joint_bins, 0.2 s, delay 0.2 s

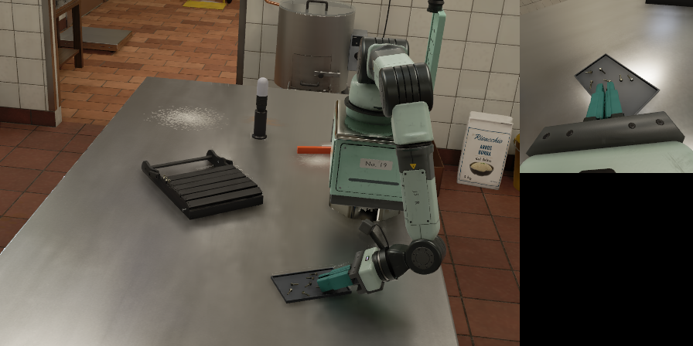R joints -92 77 12 86 -71 76 -15, 94 431 23, 85 -14 -51, -17 -99 0, 6. Camera 143 1740 874, 7 -90 -42, -99 -11 6

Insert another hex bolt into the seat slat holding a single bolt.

128 128 128 128 128 128 128 15
